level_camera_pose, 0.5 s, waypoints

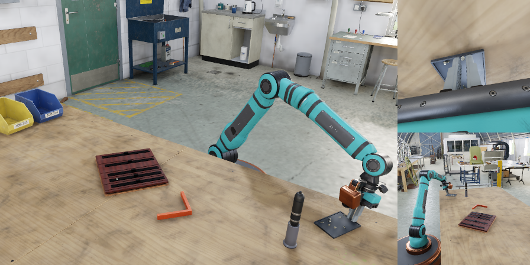R 625 836 1076, -23 96 -13, 50 0 -87, 11. Base. Camera 858, 2 43 90, 100 -5 0
R656709519477596487550500413011 B500500500

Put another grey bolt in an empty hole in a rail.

R658708520443576467549499413014
